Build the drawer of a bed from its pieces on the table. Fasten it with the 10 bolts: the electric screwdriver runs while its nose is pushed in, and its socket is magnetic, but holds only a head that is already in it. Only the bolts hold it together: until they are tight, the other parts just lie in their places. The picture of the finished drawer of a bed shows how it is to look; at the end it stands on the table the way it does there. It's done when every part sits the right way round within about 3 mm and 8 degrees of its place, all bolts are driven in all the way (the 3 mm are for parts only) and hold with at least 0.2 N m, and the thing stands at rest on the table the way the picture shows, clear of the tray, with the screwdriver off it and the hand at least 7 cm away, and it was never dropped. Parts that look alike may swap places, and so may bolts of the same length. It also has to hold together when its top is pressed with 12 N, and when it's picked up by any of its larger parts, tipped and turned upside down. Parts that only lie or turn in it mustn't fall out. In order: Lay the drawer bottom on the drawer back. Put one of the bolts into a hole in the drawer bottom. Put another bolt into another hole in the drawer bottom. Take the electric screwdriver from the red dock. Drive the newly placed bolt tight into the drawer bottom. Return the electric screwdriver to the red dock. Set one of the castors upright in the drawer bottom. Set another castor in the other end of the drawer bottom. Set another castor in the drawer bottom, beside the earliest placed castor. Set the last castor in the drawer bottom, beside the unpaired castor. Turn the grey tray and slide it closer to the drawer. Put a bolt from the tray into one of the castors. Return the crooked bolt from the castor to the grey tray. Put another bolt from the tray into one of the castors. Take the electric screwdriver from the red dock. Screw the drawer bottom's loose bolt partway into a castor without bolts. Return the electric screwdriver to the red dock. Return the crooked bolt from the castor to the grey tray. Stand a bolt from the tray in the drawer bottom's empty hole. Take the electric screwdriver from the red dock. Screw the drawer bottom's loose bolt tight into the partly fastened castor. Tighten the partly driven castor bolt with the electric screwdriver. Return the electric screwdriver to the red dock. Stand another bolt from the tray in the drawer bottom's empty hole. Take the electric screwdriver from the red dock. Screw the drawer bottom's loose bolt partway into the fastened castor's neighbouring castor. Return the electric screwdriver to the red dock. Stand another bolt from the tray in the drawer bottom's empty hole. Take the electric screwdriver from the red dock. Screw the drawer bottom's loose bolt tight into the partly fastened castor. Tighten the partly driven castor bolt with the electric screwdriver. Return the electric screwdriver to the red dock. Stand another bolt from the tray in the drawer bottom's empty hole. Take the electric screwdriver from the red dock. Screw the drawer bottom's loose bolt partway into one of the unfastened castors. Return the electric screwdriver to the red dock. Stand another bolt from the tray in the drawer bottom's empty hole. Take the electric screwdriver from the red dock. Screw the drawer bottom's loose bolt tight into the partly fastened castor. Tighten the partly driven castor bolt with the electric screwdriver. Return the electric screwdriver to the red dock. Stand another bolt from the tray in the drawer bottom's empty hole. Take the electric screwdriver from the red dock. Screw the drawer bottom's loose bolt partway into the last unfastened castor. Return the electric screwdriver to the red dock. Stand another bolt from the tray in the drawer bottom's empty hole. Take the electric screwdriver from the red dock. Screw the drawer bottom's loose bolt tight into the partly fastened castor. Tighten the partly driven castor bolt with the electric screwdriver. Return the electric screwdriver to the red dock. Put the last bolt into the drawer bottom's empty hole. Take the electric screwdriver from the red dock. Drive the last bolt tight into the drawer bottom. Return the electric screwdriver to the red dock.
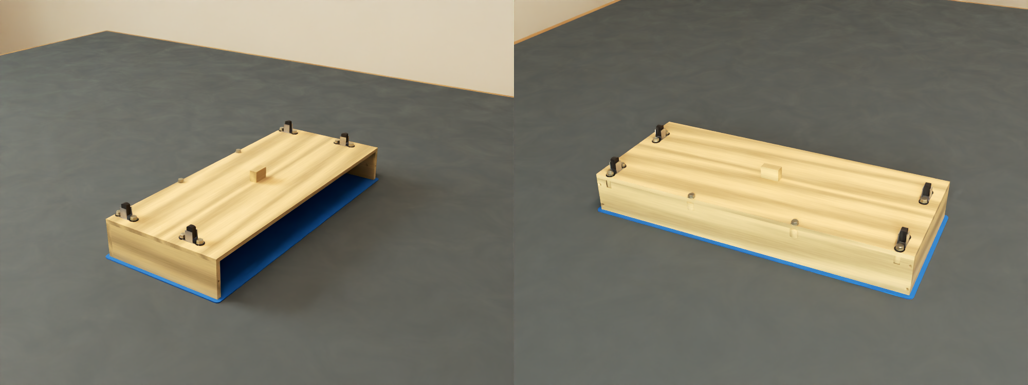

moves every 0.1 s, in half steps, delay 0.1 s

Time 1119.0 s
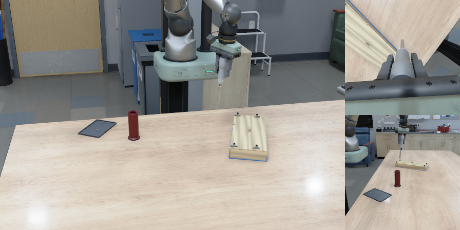C523 R540633659492599507435490575035e487528710

R414490483497536500500
R415488485497536500500e471486534
R415490488496534498500
R414490490496534498500
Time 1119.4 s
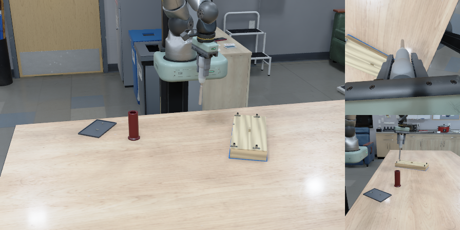C523 R520632655496600507457492590035e481525718

R417490493497534500500e479492531
R416490489497534500500
R416490489497536500500
R417490488496536501500
